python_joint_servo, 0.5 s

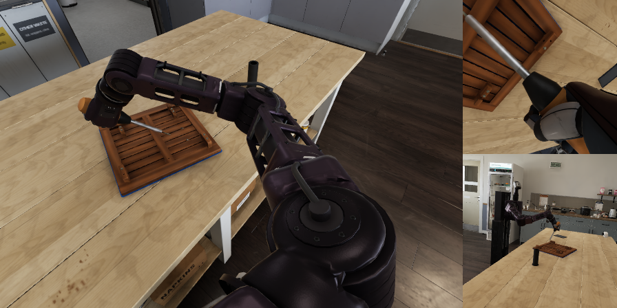R joints 63 47 -52 96 61 -66 -108, 633 -201 942, 94 -11 -33, -19 64 -75, 0, tips 31 51 88, 16 30 67, 5 25 65, -7 21 62, -18 23 63. Torso joints 582. Base. Head -51 50. Camera 101 -62 1299, 41 -50 -77, -77 -63 0
arm.servo_j([1.103, 0.822, -0.904, 1.679, 1.072, -1.148, -1.892])
arm.gripper.move(0.000)
arm.move_thumb(0.031, 0.051, 0.088)
arm.move_index(0.016, 0.030, 0.067)
arm.move_middle(0.005, 0.025, 0.065)
arm.move_ring(-0.007, 0.021, 0.062)
arm.move_little(-0.018, 0.023, 0.063)
torso.move(0.582)
base.move(0.000, 0.000, 0.000)
head.move(-0.885, 0.873)

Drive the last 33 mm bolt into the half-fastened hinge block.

arm.servo_j([0.967, 0.863, -0.762, 1.853, 1.074, -0.922, -1.668])
arm.move_thumb(0.028, 0.060, 0.082)
arm.move_index(0.017, 0.036, 0.043)
arm.move_middle(0.004, 0.039, 0.047)
arm.move_ring(-0.009, 0.034, 0.042)
arm.move_little(-0.020, 0.035, 0.036)
